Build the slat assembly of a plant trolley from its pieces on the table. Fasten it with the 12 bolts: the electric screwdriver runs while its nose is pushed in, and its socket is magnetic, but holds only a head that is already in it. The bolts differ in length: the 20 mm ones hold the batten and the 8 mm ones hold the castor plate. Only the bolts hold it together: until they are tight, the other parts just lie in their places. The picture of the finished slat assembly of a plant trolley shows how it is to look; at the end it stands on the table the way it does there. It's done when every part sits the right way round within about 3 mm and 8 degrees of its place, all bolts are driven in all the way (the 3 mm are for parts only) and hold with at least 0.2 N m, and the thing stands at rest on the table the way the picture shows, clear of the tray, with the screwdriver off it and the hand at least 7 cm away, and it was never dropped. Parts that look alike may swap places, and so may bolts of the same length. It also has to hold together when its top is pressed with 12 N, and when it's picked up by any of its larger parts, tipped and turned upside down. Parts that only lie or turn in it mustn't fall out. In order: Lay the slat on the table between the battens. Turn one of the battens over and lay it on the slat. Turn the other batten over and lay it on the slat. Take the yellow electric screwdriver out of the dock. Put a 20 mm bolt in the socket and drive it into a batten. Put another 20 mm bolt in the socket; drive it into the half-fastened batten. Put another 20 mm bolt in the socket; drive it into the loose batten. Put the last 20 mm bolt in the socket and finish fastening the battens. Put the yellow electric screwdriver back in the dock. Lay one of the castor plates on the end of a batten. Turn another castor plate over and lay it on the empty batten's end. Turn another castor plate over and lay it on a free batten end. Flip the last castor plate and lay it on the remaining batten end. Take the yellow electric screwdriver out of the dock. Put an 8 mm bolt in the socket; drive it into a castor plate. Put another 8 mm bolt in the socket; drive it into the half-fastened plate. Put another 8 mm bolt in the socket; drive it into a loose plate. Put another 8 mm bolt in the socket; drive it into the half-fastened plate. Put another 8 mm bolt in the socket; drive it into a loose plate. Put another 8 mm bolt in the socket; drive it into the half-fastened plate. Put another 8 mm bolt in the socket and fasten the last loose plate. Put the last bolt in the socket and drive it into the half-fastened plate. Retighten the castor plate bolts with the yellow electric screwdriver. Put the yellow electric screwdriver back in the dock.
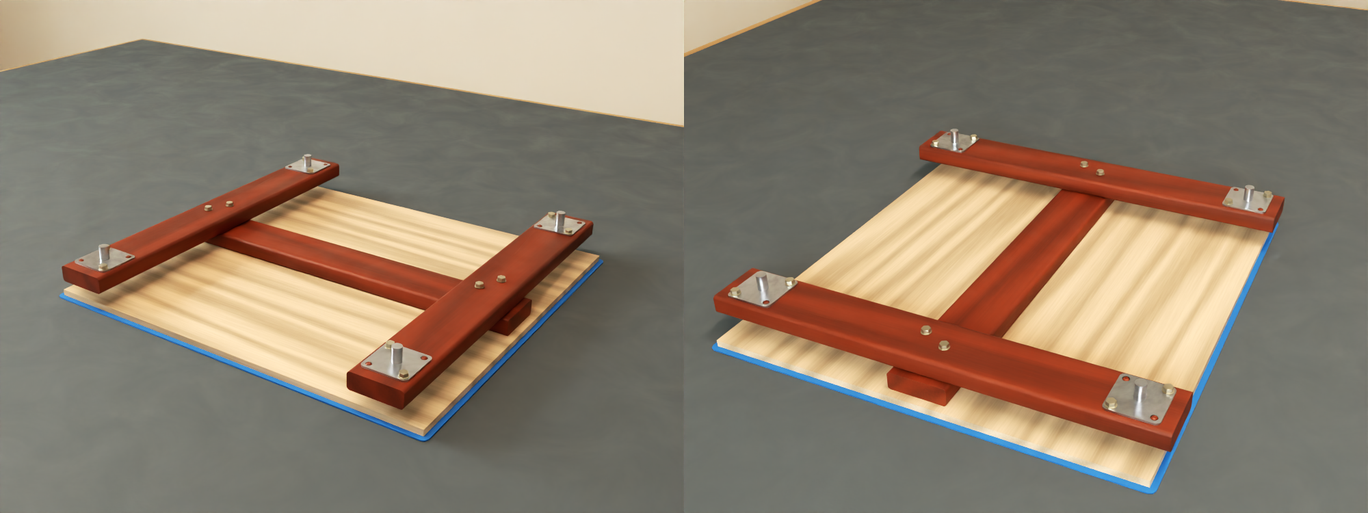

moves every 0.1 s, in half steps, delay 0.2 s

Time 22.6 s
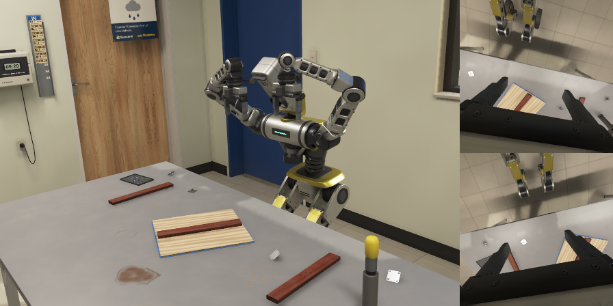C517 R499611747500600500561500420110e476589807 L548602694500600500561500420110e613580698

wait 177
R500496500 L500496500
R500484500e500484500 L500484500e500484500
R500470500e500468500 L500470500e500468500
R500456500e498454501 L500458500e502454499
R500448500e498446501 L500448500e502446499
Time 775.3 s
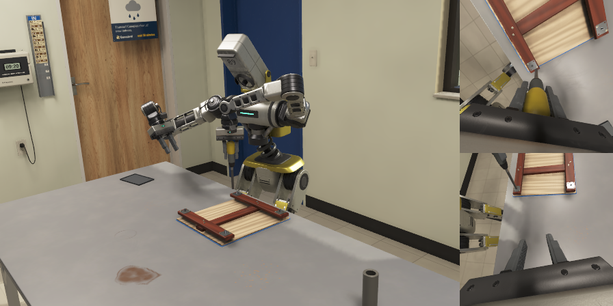C517 R428646745545582464437500422040e411640825 L492648714500600499400500507034e551571679

L498514494
L499510498
L500506500
L500504500
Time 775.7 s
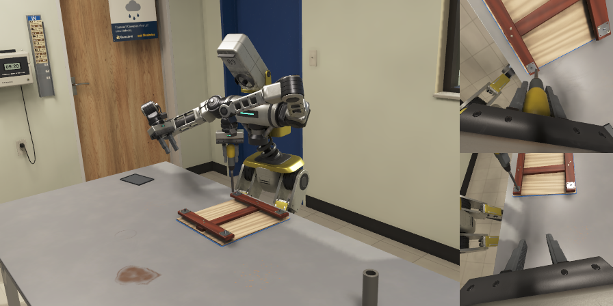C517 R428646745545582464437500422040e411640825 L492651712500600499400500507034e550573678

L500504500
L500506500
L500508500
L500508500
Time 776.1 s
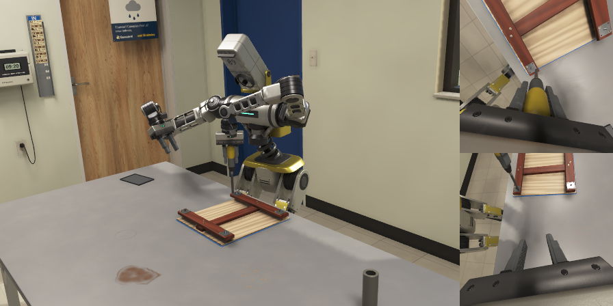C517 R428646745545582464437500422040e411640825 L491652712500600499400500507034e550573678

L500510500
L500510500
hold
hold
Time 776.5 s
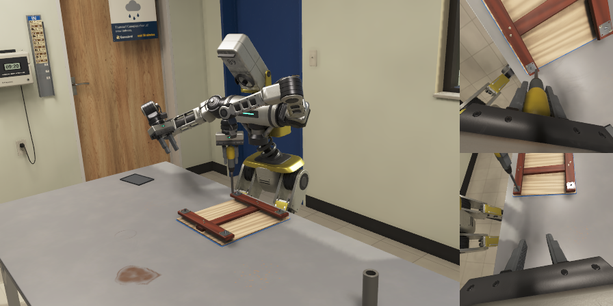C517 R428646746545582464437500422040e411640825 L491653713500600499400500507034e550573678

hold
L499508498
hold
hold
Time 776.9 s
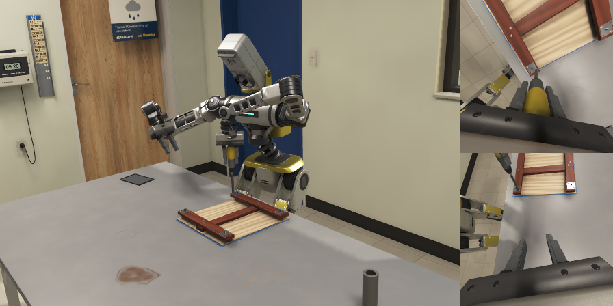C517 R428646745545582464437500422040e411640825 L492653712501600499400501507034e549573678

hold
hold
hold
hold
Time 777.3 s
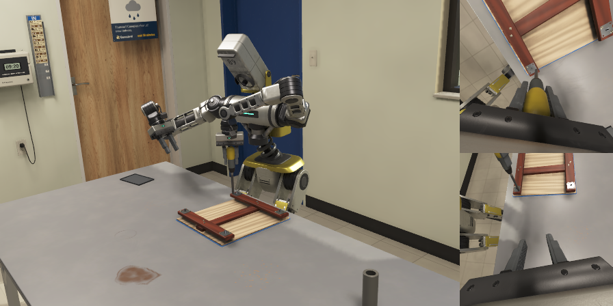C517 R428646745545582464437500422040e411640825 L492653712501600499400501506034e549574678

hold
hold
hold
hold
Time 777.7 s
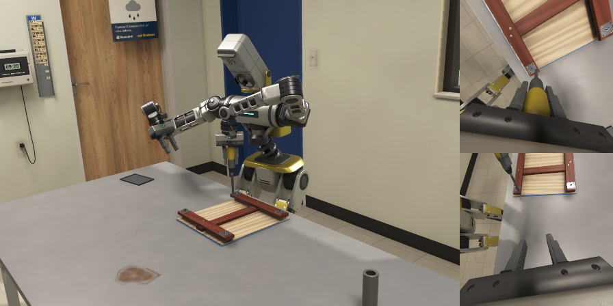C517 R428646745545582464437500422040e411640825 L492653712501600499400501507034e549574678

hold
hold
hold
hold
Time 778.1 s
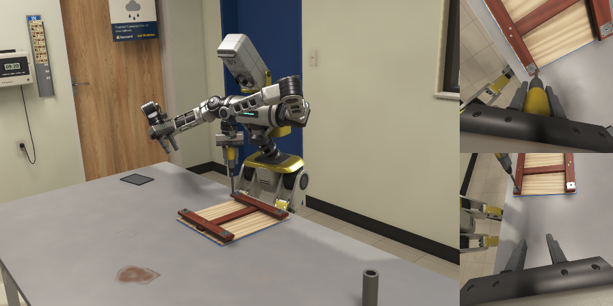C517 R428646745545582464437500422040e411640825 L492653712501600499400501507034e549574678

hold
hold
hold
hold
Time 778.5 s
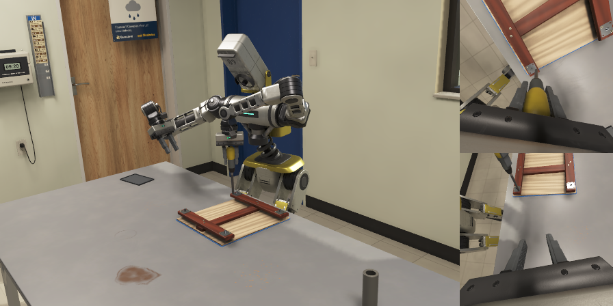C517 R428646745545582464437500422040e411640825 L492653712501600499400501507034e549574678

hold
hold
hold
hold
